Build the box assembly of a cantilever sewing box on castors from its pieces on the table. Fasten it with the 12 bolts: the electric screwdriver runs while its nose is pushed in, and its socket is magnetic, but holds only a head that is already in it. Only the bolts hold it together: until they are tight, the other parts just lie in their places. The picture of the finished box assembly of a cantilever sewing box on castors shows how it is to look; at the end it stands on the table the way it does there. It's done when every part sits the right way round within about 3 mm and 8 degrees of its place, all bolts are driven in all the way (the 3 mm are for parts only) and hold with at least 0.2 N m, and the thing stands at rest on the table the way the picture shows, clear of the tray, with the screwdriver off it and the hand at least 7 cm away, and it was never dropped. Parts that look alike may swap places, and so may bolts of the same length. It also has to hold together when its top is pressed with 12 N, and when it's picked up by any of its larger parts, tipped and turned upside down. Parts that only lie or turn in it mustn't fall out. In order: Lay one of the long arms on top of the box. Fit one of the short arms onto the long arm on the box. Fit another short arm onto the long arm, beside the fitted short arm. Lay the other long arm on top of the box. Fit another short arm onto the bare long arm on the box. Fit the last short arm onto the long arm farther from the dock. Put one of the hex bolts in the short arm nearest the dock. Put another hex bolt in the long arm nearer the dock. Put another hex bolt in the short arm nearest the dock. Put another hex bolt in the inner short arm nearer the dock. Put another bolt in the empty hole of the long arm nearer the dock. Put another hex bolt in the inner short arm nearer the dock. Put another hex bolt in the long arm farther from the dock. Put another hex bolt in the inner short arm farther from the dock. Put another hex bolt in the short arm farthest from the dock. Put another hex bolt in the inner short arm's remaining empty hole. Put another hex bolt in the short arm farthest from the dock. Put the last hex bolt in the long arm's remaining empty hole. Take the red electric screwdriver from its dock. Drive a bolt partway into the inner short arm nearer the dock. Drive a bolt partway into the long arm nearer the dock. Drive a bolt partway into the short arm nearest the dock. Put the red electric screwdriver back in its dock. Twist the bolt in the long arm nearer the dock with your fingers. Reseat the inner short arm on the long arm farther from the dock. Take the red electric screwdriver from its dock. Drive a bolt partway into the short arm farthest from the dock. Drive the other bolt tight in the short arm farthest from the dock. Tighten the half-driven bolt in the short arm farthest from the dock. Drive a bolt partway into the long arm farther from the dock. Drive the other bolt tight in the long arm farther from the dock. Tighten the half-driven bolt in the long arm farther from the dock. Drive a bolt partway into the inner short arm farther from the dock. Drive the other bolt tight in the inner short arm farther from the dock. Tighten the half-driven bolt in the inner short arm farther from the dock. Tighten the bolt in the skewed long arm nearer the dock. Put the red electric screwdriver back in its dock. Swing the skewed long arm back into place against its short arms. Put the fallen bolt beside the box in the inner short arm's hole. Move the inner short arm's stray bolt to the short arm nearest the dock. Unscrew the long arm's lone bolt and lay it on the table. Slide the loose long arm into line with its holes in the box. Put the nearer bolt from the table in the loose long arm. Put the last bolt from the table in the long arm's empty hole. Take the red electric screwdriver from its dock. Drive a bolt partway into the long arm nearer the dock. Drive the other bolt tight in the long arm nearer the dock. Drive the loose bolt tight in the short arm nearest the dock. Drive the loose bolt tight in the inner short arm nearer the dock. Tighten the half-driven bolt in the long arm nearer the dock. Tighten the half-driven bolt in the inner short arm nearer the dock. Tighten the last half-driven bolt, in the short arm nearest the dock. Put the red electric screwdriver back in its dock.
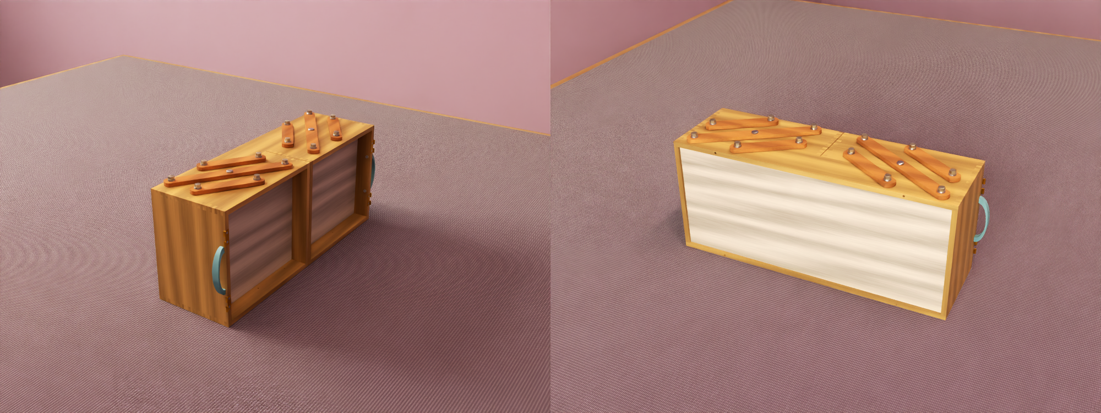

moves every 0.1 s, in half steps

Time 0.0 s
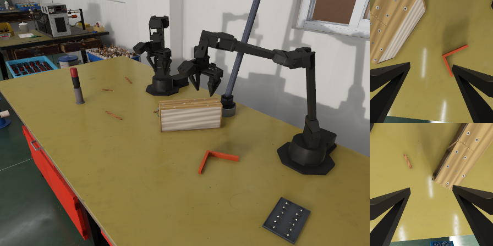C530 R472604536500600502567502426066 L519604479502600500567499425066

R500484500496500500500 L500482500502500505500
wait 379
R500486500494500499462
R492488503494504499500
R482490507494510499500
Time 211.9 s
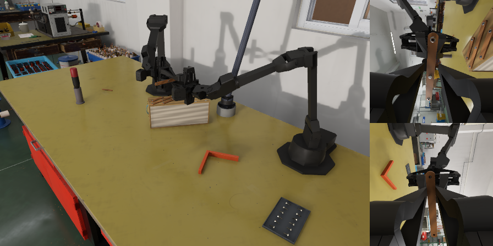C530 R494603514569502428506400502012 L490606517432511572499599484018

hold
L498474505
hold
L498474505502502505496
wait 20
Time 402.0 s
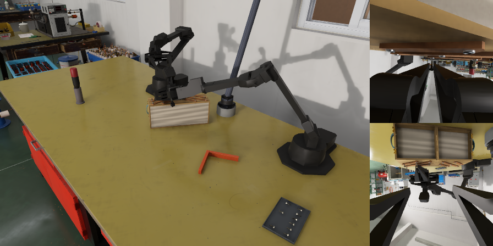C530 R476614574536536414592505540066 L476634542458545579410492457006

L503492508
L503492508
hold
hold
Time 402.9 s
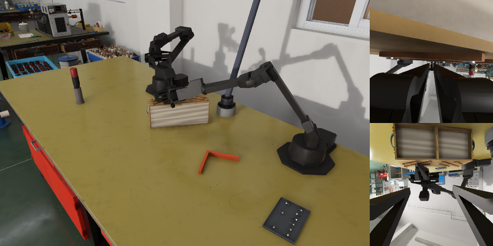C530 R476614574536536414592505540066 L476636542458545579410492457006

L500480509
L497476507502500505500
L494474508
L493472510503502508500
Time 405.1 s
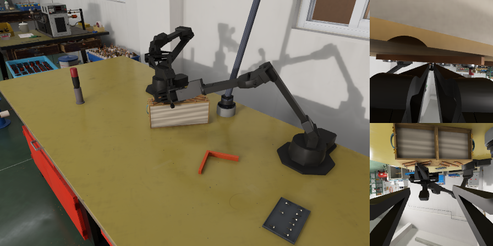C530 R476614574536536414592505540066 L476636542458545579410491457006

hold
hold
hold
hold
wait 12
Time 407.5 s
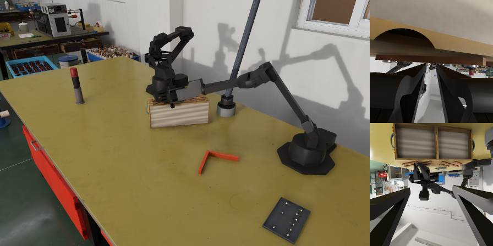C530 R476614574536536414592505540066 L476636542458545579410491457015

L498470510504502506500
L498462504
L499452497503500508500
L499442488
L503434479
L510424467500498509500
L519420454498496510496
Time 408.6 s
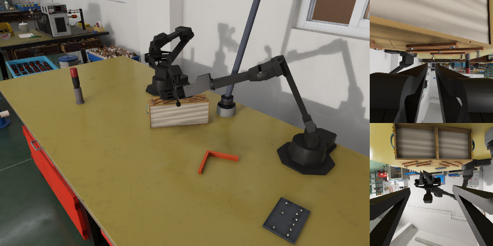C530 R476614574536536414592505540066 L484630531456550574411488456011

L571456385474486504500
L578464379472484503500
L583472377473484501500
L586478376471484500500
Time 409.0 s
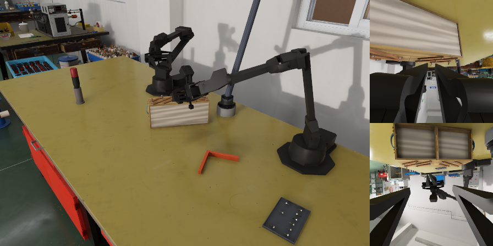C530 R476614574536536414592505540066 L494629516453560564414483453011

L585486378472486499500
L584490380471486496500
L583494382471486496500
L583498384472486494500
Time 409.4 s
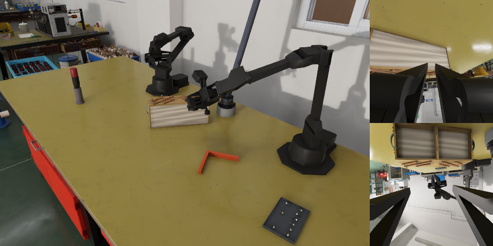C530 R476614574536536414592505540066 L508631497452572550416479449011

L583502384473486492500
L583504382474486490500
L584506380474486490500
L586506381473486488500
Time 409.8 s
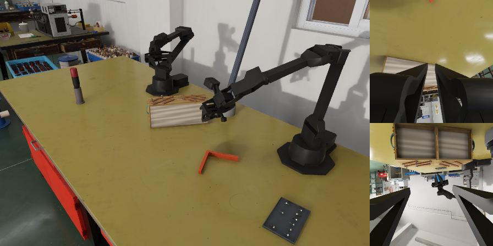C530 R476614574536536414592505540066 L523634477455583534419477447011

L587508383473486486500
L585510387473486486500
L584512386474486484500
L584514386475486482500
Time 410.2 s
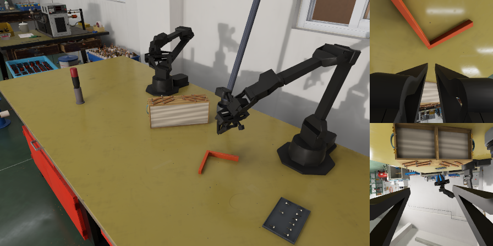C530 R476614574536536414592505540066 L536638459461590518420477445011

L583514384476486480500
L583514382476486480500
L583514382477488479500
L584516384479488478500
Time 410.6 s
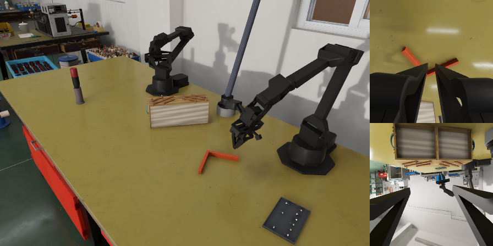C530 R476614574536536414592505540066 L548641443471595506421479442011

L584516386480488476500
L584514386480488476500
L584514384481488474500
L583516384483488475500
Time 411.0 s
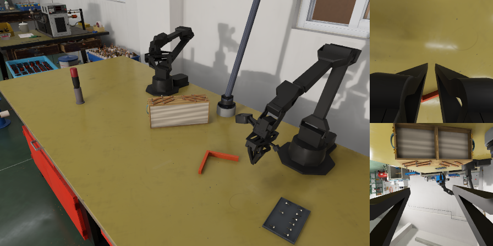C530 R476614574536536414592505540066 L563645423486599492423484438011

L581514383484488473500
L578510379483488475500
L576508378483490475500
L575508380485490476500
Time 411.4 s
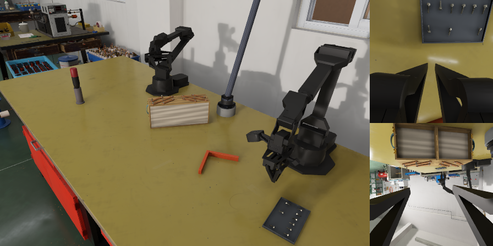C530 R476614574536536414592505540066 L576649406502599485425492434011

L569514390486490478500
L560520404487490481500
L545526424489494486500
L532526442491494490500
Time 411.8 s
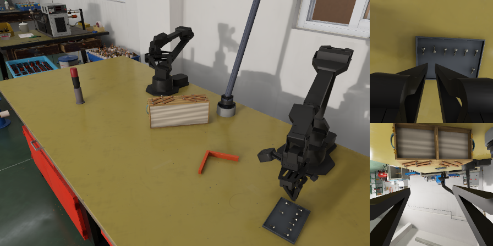C530 R476614574536536414592505540066 L588653392516597480428498431011

L519524462
L512520479497498497500
L505514489
hold
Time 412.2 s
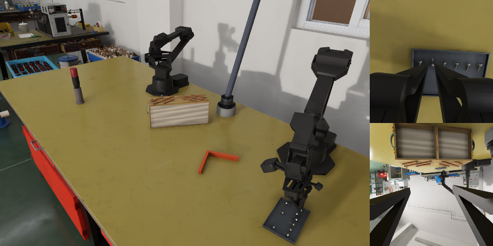C530 R476614574536536414592505540066 L590658388519596479428499430011

hold
hold
hold
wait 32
L500498496
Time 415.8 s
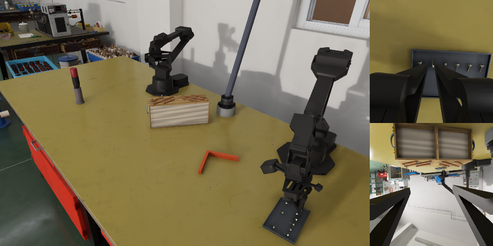C530 R476614574536536414592505540066 L590659388519596479428500430011

L499502497
L497508497499496502500
L495514496499494502500
L495520498
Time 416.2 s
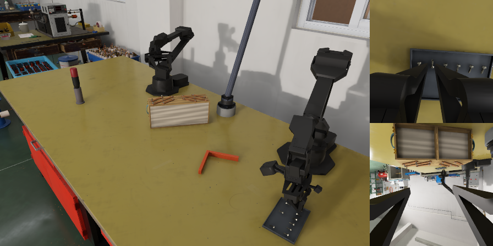C530 R476614574536536414592505540066 L590660388520596480430500429011

L495522498499496502500
L496520500499498502500
L496514500499498502500
hold
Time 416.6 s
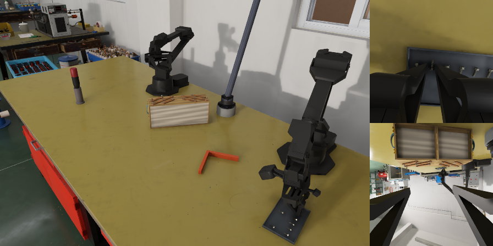C530 R476614574536536414592505540066 L590664388519596481431499428012

L498502499
hold
L498502499499500502495
hold
hold
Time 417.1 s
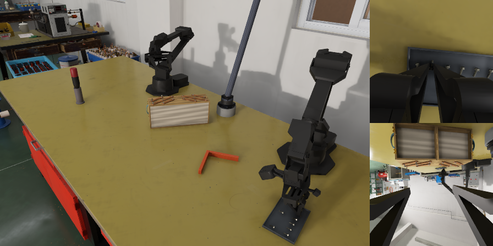C530 R476614574536536414592505540066 L590664388519596481431499428007

L496502498
hold
L496502498499500502497
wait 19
L496500498
L494490495497500503500
L490478493
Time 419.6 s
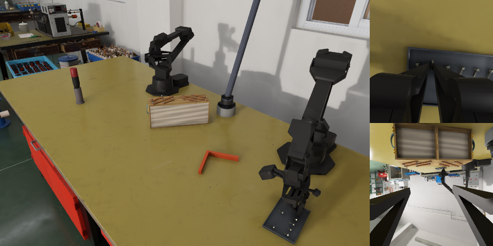C530 R476614574536536414592505540066 L590664388519596481431499428006

L489468495496502505500
L486458498
L477450507494504508500
L468450523498504510500
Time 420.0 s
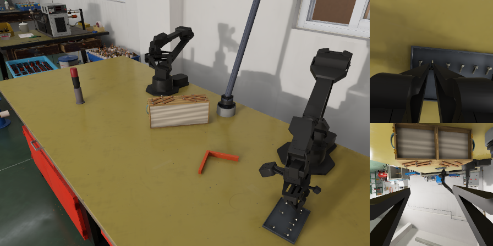C530 R476614574536536414592505540066 L590661389519596481431500428006

L453452541500506515500
L443456560503506519500
L432462579505506522500
L421464594508508526500
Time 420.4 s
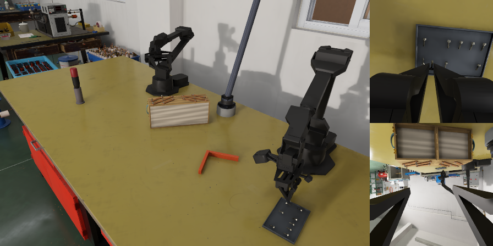C530 R476614574536536414592505540066 L583656396512598482430496429006

L413464601511508529500
L409462602513508530500
L406460603512508532500
L402460603512508532500
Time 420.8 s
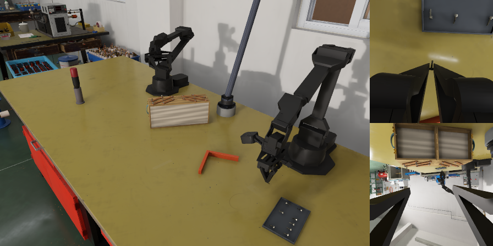C530 R476614574536536414592505540066 L569651413496599490427490432006

L401460605514510533500
L401460605517512531500
L401460605519512530500
L399458604519512530500
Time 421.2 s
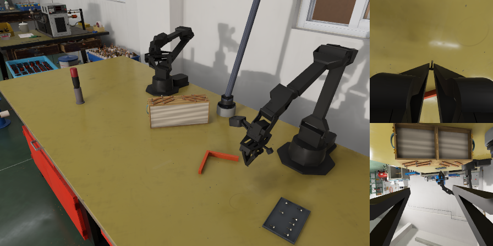C530 R476614574536536414592505540066 L556648428484599499425487435006

L397456608519512530500
L397458609520512529500
L398460612523514528500
L398462612524514526500
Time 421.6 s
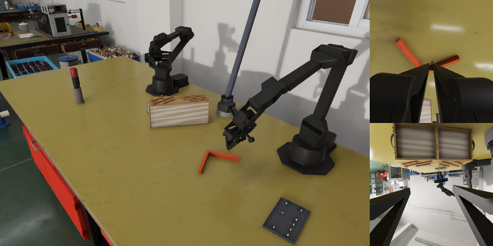C530 R476614574536536414592505540066 L542644445471595511423484439006

L400458611524514526500
L401456609524516524500
L402454612526516525500
L403454614527516523500
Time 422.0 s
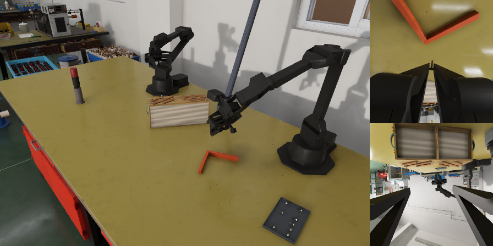C530 R476614574536536414592505540066 L528640462463589526420484443006

L406456618530514522500
L407460621530516522500
L406460618530516520500
L404460617531516518500
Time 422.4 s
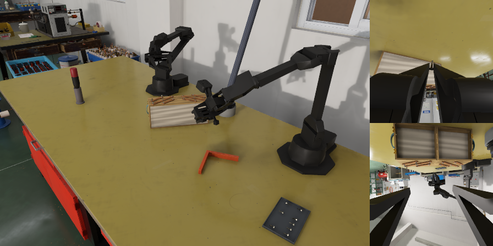C530 R476614574536536414592505540066 L513636482458579545416485448006

L404456617532516516500
L407454616532516516500
L406452618532518516500
L406450618533518515500
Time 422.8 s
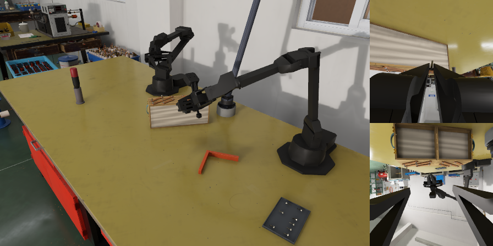C530 R476614574536536414592505540066 L499632499458567561413487453006

L408450617534518513500
L414452615534518513500
L422458606532516512500
L431466592527514512500
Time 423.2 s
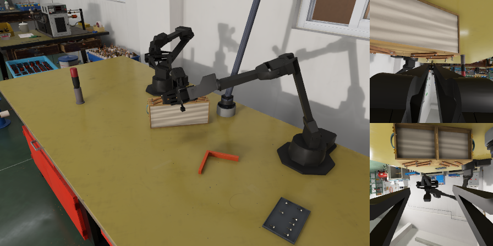C530 R476614574536536414592505540066 L486629516461554575409491459006

L446478572522510510500
L461486553516508507500
L476488535
L486484522
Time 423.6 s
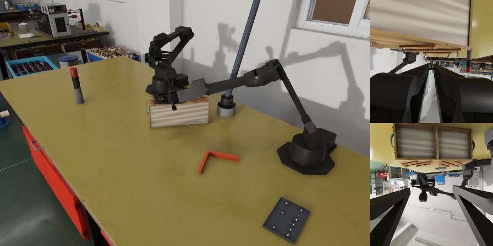C530 R476614574536536414592505540066 L479631525464547581408494462006

L493478515505502509500
L495476511
hold
hold
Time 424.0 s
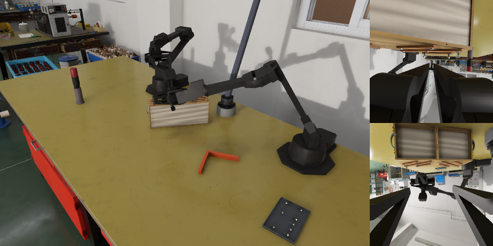C530 R476614574536536414592505540066 L479631526464546581407493463006

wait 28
L499476508
hold
hold
hold
hold
hold
hold
hold
hold
L496476505
L493476501503500503500
L494478499504498500500
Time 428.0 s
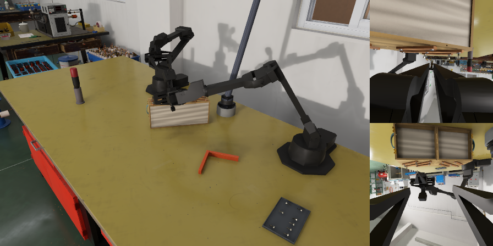C530 R476614574536536414592505540066 L479631526464546581407493463006

L495482496506498496500
L496488494504498495500
L498494495504498495500
L497494492
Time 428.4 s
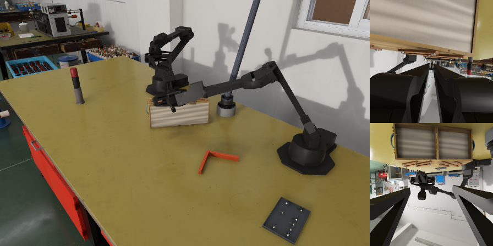C530 R476614574536536414592505540066 L479633526466546582407498462006

L496496494
L498498495
L496500494
L496496494
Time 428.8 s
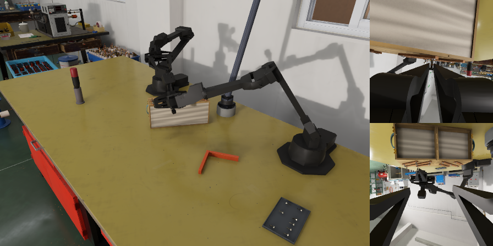C530 R476614574536536414592505540066 L479635526466546582407499462006

hold
L494490495
hold
hold
hold
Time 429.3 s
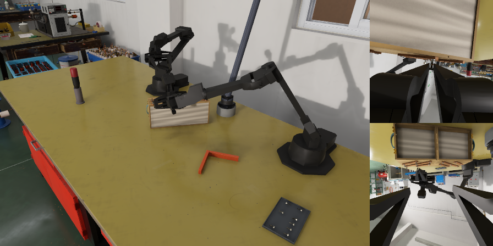C530 R476614574536536414592505540066 L479635526466546582407499462006

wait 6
L494482493
L494460495501500507500
L494444495502498510500
L494440495
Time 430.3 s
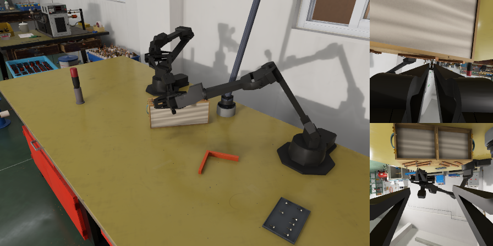C530 R476614574536536414592505540066 L479635526466546582407499462006

L494442495502498510500
L492456494503498508500
L492470492502498505500
L494482493
L494490493
L494492495
